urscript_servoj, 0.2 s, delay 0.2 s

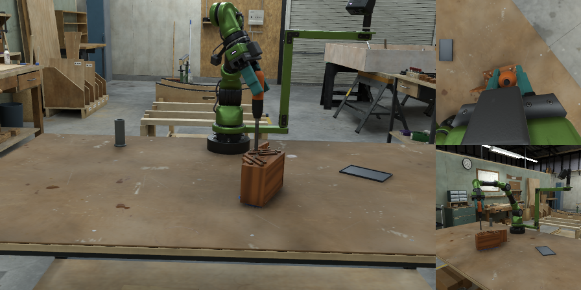R joints 0 29 -8 61 6 93 -100, 539 68 317, 26 47 -84, 89 -46 1, 34. Camera 1688 -30 473, -97 -1 -26, -1 100 3
servoj([-0.0057, 0.5061, -0.1310, 1.0707, 0.1094, 1.6269, -1.7456])
rq_move(162)

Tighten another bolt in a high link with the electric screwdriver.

servoj([-0.0099, 0.4922, -0.1293, 1.0987, 0.1135, 1.6113, -1.7427])
rq_move(255)
